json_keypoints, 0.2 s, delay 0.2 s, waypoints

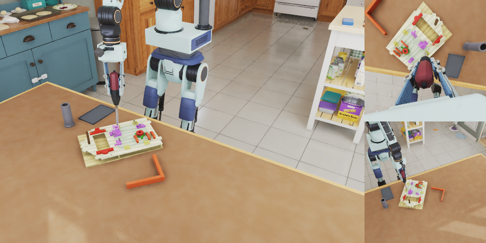R 534 87 197, 10 5 -99, 43 -90 0, 34. Base. Camera 1338 923 773, -71 -46 -54, -54 84 0
{"arm": {"points": [521.4, 80.9, 316.2, 522.2, 110.9, 196.9, 545.6, 62.2, 197.0]}, "base": [0.0, 0.0, 0.000]}

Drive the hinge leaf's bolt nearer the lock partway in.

{"arm": {"points": [522.3, 81.4, 313.5, 530.2, 96.1, 194.2, 538.9, 78.1, 194.3]}, "base": [0.0, -0.3, 0.000]}
